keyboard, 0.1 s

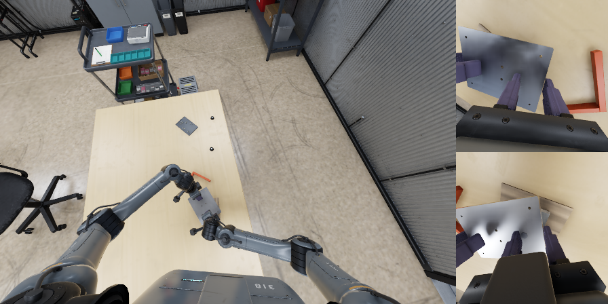R -101 926 -26, -14 96 23, 53 26 -80, 42. L -175 919 88, 14 97 -21, -54 25 81, 41. Base. Camera 995, 0 93 36, 100 0 0

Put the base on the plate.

R> x6 L> x5
